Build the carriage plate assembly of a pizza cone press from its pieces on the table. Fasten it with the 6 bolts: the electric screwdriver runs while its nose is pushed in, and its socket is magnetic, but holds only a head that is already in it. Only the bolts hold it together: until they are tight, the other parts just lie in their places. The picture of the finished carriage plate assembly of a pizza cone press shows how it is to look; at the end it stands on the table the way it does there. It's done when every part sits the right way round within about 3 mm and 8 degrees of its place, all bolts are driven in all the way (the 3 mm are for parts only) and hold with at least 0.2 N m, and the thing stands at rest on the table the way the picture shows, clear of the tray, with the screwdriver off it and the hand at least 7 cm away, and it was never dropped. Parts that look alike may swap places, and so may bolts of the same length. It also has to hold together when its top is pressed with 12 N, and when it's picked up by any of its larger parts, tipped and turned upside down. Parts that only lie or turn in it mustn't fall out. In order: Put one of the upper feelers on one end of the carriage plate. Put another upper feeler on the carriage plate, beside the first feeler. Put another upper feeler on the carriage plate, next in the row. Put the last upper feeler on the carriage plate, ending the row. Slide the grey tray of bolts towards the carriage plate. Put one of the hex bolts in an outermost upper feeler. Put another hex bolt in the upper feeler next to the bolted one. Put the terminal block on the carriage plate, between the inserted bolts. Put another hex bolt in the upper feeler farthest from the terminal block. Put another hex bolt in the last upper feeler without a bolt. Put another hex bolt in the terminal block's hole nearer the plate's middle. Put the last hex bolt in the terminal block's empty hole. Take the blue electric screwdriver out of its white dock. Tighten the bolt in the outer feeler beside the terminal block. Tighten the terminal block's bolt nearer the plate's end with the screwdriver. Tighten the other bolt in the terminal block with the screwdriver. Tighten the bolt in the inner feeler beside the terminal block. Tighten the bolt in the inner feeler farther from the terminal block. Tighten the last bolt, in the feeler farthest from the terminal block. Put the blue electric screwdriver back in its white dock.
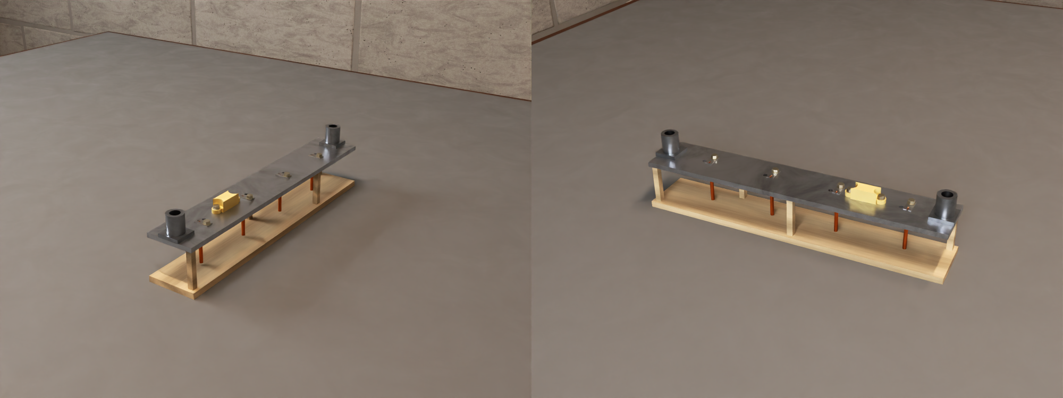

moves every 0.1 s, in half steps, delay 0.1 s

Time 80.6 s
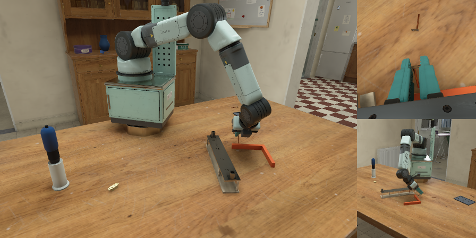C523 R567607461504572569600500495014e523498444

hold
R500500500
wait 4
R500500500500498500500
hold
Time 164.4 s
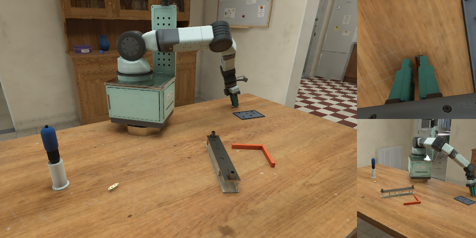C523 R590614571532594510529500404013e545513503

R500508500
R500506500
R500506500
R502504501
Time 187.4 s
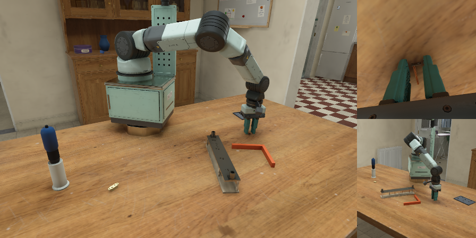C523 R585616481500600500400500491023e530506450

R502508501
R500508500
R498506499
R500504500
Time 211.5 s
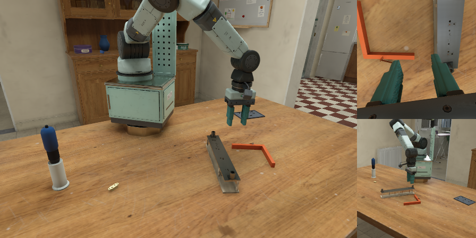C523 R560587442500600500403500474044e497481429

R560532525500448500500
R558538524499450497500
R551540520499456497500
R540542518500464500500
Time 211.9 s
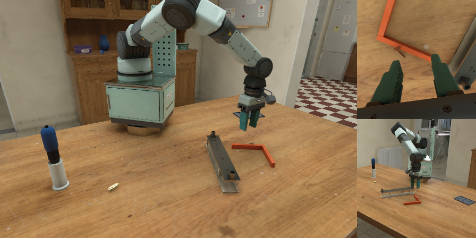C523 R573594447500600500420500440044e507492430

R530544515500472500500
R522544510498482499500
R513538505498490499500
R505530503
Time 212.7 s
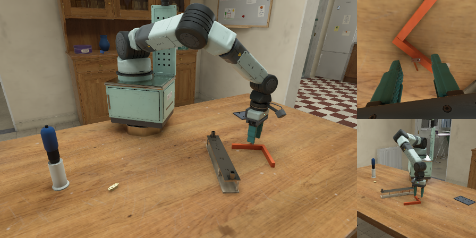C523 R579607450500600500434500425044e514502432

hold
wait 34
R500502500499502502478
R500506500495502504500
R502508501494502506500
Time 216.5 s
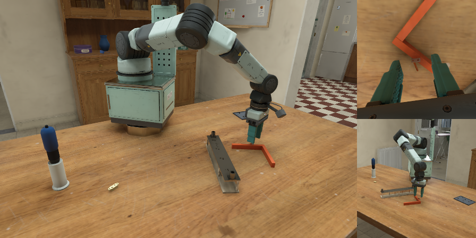C523 R579607450499600499433498426032e515503433

R503508499494504506500
R501510498494504506500
R503510499493504505500
R503510499
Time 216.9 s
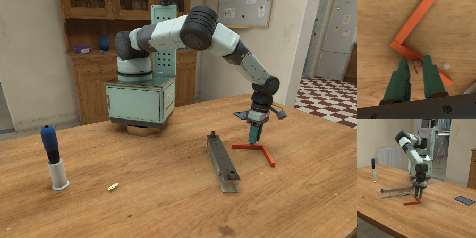C523 R579609450494600494431492428022e518504436

R500510500
R500510500499500502500
R500510500
R500508500
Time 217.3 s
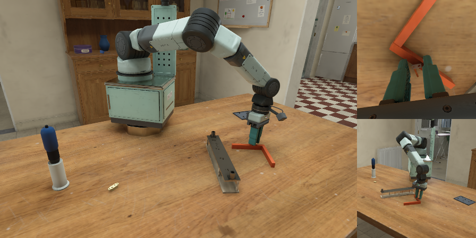C523 R579611449493600493431490428022e519505437

R500506500
R500504500
R500504500
R500500500
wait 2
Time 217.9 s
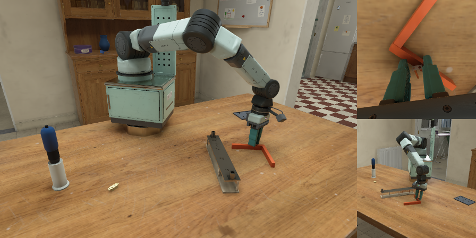C523 R579612449493600493431491428022e519506437

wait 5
R501502498500500500478
hold
hold
hold
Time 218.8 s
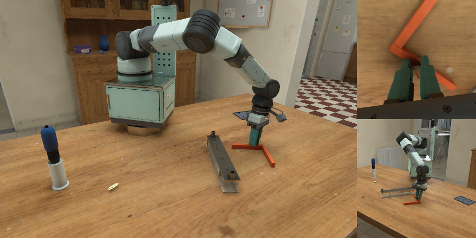C523 R580612449493600493431491428014e519506437

hold
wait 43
R498496499
R498490499
R500478500
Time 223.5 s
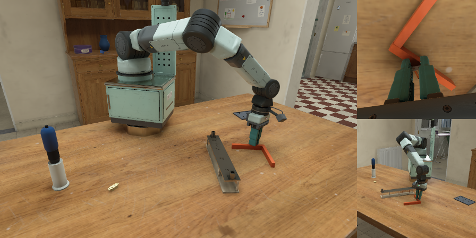C523 R579611449493600493431491428014e519505437

R500468500
R498466492503510499500
R491472479503524499500
R485482466502538497500
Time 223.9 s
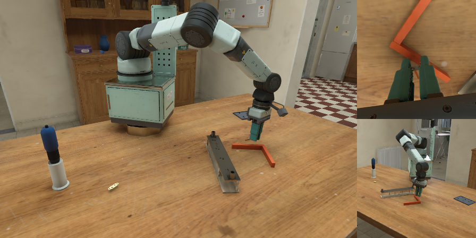C523 R579605447494600495425492434014e517501435

R481492457502546497500
R480498454503550495500
R479502456503552495500
R479506460503550495500
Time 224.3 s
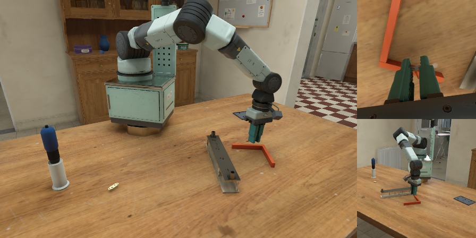C523 R575604438496600499407496464014e511498431

R478510462501548494500
R481510468500544496500
R483512474500538496500e483502486
R487516479501528498500
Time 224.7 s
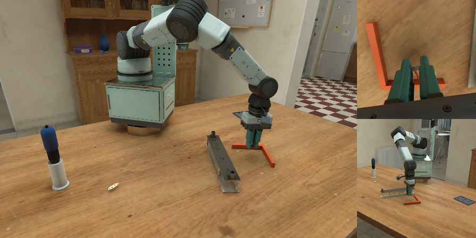C523 R570606431499600500400499497014e506497428

R494522487501518498500
R497520494
R497516498498502499500
R498510499
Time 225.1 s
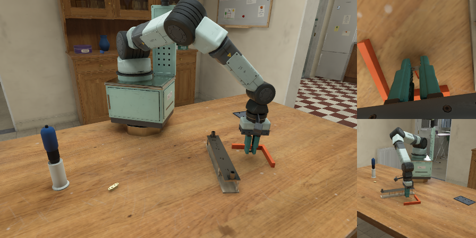C523 R569610429500600500400500505014e506499427

R500504500
hold
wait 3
R500502500
R500504500
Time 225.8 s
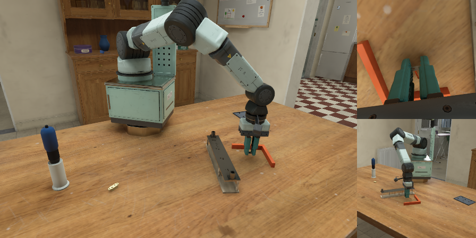C523 R569611429500600500400500505014e506500427

R500508500
R500510500
R499512497
R500510496
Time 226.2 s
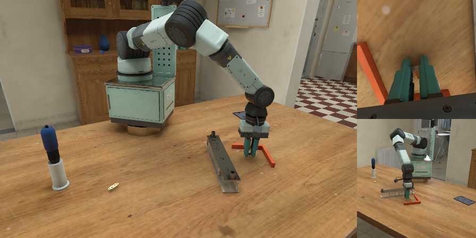C523 R569613429500600500400500505014e507501427

R499510495
R500512496
R500514496
R499512497
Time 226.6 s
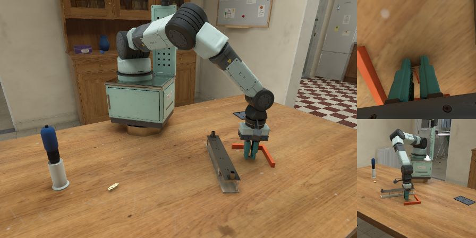C523 R569615428500600500400500505014e507503427

R501510498
R501510498
R501508498
R500504500
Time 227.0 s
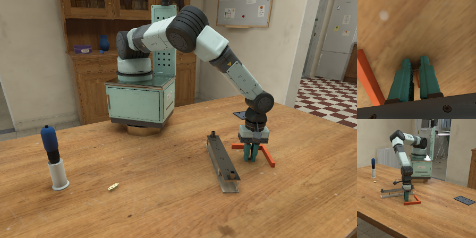C523 R569617428500600500400500505014e507505426

R500502500
hold
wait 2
R500500500500502500514
R500500500500500500509
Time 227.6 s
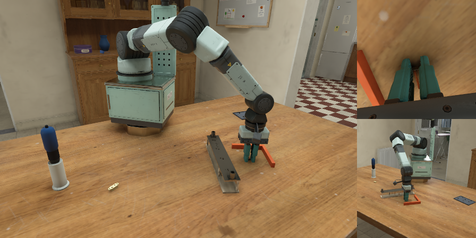C523 R569617428500600500400500505014e508505427

R500500500500500500500
hold
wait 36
R500502500
R500504500
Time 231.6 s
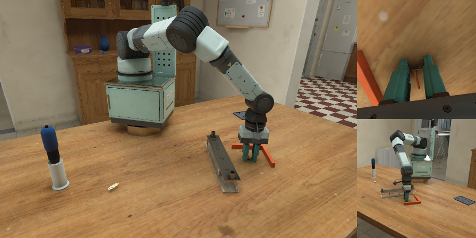C523 R569617428500600500400500505023e508505427

R500504500
R500504500
R500500500
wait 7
R500502500500500500477
hold
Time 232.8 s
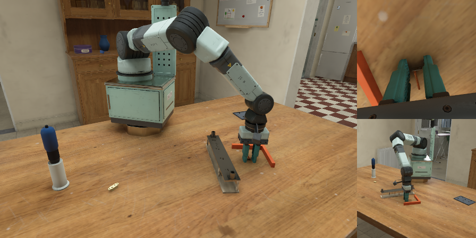C523 R569618428500600500400500505023e508505427

hold
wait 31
R500500500
R500494500
R499486502
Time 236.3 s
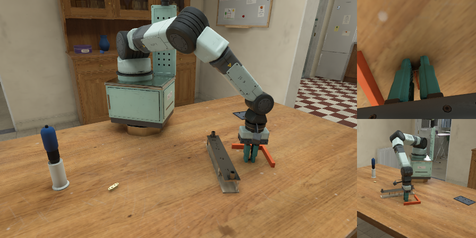C523 R569617428500600500400500505014e508505427

R496476502496500502500
R495472504491500508500
R493470508479498516500
R490468513468498519500
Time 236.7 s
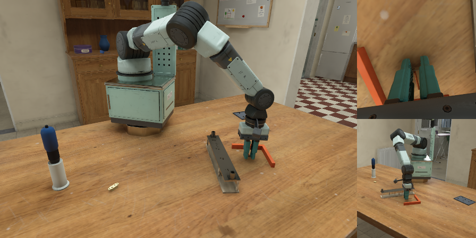C523 R568613428496600495400496506014e511499431

R488470516458498517500
R489470519451498513500
R487472523448498507500
R487476523450496499500
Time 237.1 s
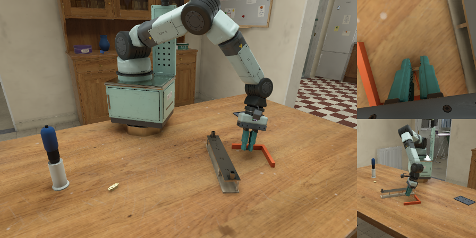C523 R566606432486592465401487507014e523489448

R488482521454496492500e539480577
R489488519459496488500
R490498517467496486500
R492506514477496487500
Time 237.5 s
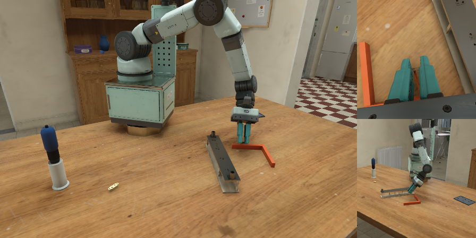C523 R563603437494575434400497506014e530487463

R495516509
R497520505497500501500
R500516504
R501510503500500500500
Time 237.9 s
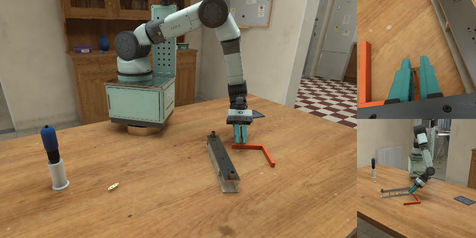C523 R562606438496572431400500505014e533490465

hold
hold
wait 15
R501502503
R500502507
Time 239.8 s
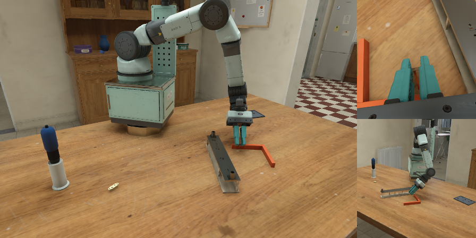C523 R562607438496572431400500505014e533490465

R499500509507500500500
R500498512516498500500
R501496510526500499500
R500494512533500498500
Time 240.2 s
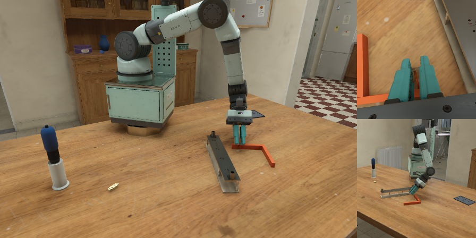C523 R563607440497579439400500505014e530488462

R500494512538500499500
R501494514538500499500
R501496514539500497500
R502498513539500497500
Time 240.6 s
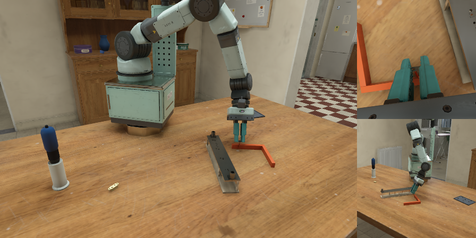C523 R563606443498593462400500505015e522483452

R500500512538500499500
R499502513538500499500
R500502512536500498500
R500502512532500497500
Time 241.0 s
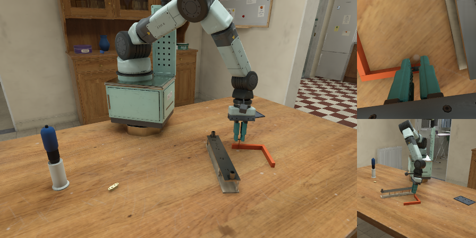C523 R563606446499599489400500505014e512485439

R501502510522500499500
R501502505514500499500
hold
R500500500503500499500
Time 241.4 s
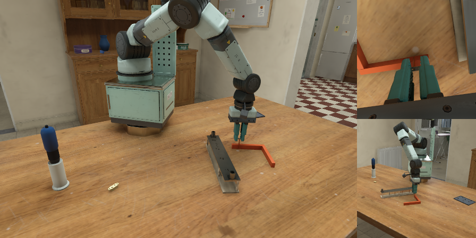C523 R563606447500600500400500505014e508488433

hold
hold
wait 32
R500498500
R499490497
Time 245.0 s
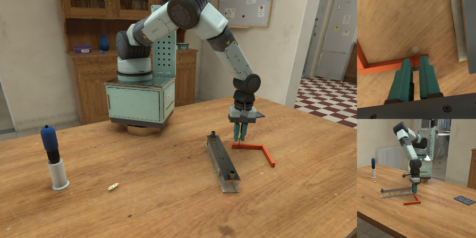C523 R563606447501600500400501505014e508488433

R499480495499500502500
R497468489500500504500
R494458478500498507500
R487456458501496514500
